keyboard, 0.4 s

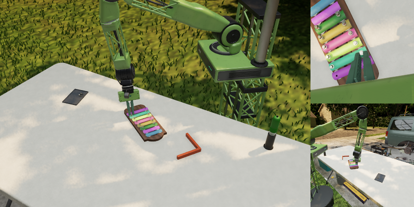R -121 1099 1394, 13 90 -41, -97 2 -25, 8. Base. Camera 1123, 1 59 81, 100 -1 0

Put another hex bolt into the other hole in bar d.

> z15
